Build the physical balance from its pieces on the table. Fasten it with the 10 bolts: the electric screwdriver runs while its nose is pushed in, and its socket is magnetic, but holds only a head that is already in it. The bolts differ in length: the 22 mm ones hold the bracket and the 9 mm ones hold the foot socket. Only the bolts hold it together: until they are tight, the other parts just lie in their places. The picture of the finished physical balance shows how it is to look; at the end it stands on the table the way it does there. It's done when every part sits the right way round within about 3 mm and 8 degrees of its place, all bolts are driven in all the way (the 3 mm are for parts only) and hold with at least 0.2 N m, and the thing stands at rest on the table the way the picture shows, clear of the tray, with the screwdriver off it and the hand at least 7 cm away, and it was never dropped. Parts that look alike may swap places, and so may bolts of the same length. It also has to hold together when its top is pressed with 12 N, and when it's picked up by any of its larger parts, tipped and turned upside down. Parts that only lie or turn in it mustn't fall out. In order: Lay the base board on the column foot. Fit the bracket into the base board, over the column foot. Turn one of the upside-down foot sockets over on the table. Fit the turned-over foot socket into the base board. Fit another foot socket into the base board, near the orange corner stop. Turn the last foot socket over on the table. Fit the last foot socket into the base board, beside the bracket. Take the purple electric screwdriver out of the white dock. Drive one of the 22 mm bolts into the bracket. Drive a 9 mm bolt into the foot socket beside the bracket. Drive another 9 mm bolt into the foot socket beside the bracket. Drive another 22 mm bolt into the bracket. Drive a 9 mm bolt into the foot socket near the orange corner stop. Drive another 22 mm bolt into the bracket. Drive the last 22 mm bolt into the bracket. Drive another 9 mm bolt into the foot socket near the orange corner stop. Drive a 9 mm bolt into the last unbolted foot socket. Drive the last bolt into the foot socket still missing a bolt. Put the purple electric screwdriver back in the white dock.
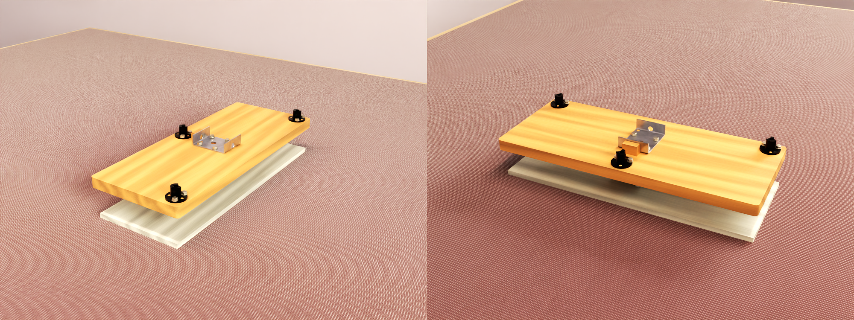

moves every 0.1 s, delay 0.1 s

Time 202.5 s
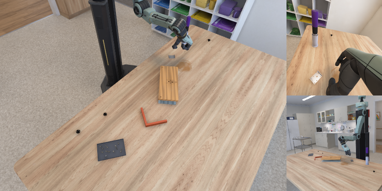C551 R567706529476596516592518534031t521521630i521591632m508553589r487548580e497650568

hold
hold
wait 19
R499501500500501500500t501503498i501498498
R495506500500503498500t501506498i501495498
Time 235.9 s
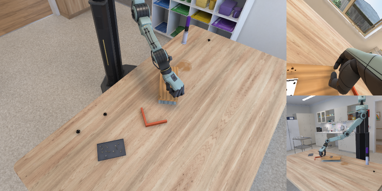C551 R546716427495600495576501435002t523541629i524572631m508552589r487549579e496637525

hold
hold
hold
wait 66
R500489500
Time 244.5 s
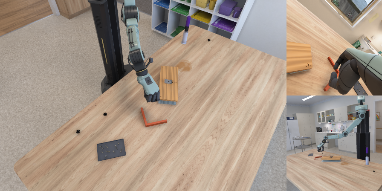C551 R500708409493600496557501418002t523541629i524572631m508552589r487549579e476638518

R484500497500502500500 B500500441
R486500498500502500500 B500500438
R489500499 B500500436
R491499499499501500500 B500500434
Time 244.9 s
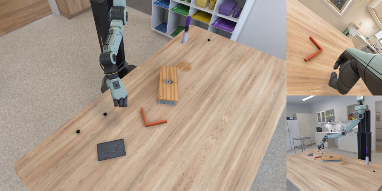C551 R457708403493600498538501408002t523541629i524572631m508552589r487549579e457637515

R493499500499501500500 B500500433
R496499501500501500500 B500500433
B500500435
R501500500 B500500436
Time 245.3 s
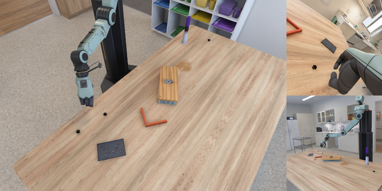C551 R415708406492600499517501402002t523541629i524572631m508552589r487549579e439637516

R504500499 B500500439
R507500498500499500500 B500500443
R510500497500498500500 B500500448
R512499496500498500500 B500500453
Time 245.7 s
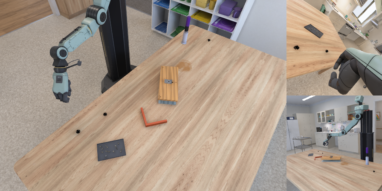C551 R383708415493600501501501400002t523541629i524572631m508552589r487549579e425637519

R514499495500498500500 B500500459
R516500494500498501500 B500500465
R517501493500497501500 B500500471
R518500493500497500500 B500500478
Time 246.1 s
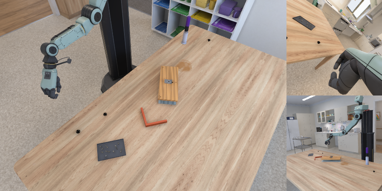C551 R370708420492600501494501400002t523541629i524572631m508552589r487549579e419638521

R520500492500497500500 B500500486
R521500491500497500500
R521500491500497500500 B505500499
R517499492500497500500 B517500501
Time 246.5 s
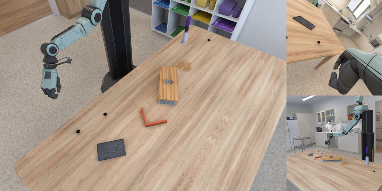C551 R374708418492600501495500400002t523541629i524572631m508552589r487549579e422639520

R511500494 B530500501
R507502494 B541500501
B548500501
B551500501
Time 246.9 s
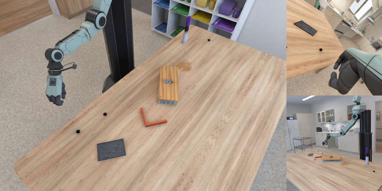C551 R386708402492600501497500400002t523541629i524572631m508552589r487549579e431639505

B550500500
B546500500
B538500500
B526500500
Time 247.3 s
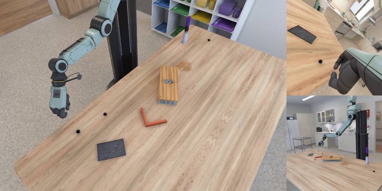C551 R396708384492600501497501400002t523541629i524572631m508552589r487549579e441639487

B513500500
hold
hold
hold
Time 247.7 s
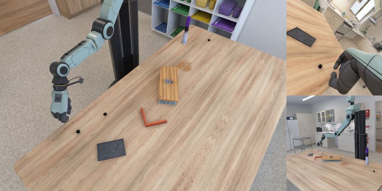C551 R397707382492600501497501400002t523541629i524572631m508552589r487549579e442639484

hold
hold
hold
hold
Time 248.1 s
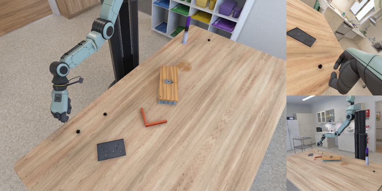C551 R397708381492600501497501400002t523541629i524572631m508552589r487549579e442639485

hold
hold
hold
hold
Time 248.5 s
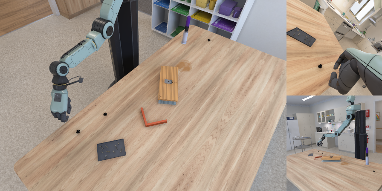C551 R397708382492600501497501400002t523541629i524572631m508552589r487549579e442639485

hold
hold
hold
hold
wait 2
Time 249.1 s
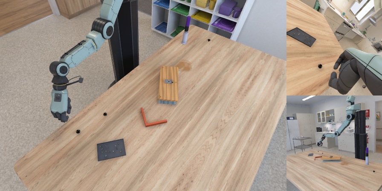C551 R397708382492600501497501400002t523541629i524572631m508552589r487549579e442639485

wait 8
Rt500499501i500501502
Rt500492509i498510511
Rt500474519i496529519
Rt498457518i496541515
Rt498458509i499535506
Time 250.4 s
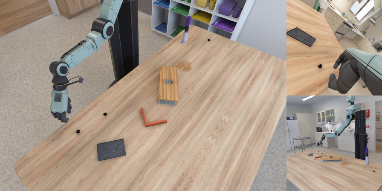C551 R397708382492600501497501400030t523524644i520594648m508552589r487549579e442639485

Ri500523498
Rt498488498
hold
hold
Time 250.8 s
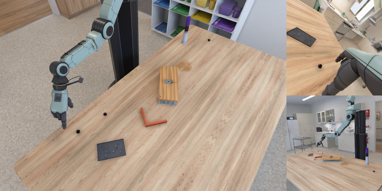C551 R397708382492600501497501400081t520488648i520624648m508552589r487549579e442639485

hold
hold
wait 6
R509500501501499499500t500508501i500490502
R524500501502497499500t500511501i500487502
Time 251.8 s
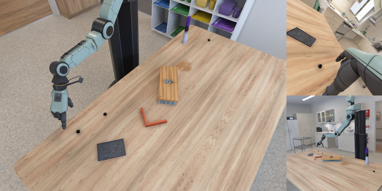C551 R398708382493600501498501400079t519489648i520622649m508552589r487549579e443640485

R535500502502495498500t500513501i500486501
R539500503503494497500t500511500i500489500
R540500504503494497500t500511500i500489500
R544499504503493497500t500511500i500489500
